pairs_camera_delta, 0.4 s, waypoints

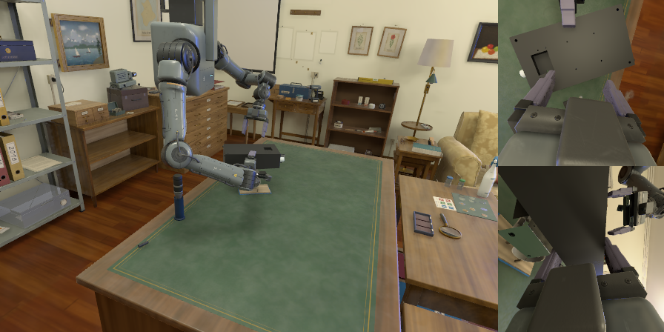R 15 -22 1464, 12 -39 91, 5 -92 -40, 79. L 22 -166 1550, -20 98 -5, -94 -18 29, 94. Base. Camera 750, 5 -92 -40

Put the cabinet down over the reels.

R: position x=-2 y=+48 z=+22 rotation rx=+0.2 ry=-0.6 rz=+0.2 grip=-10 | L: position x=+0 y=+0 z=+0
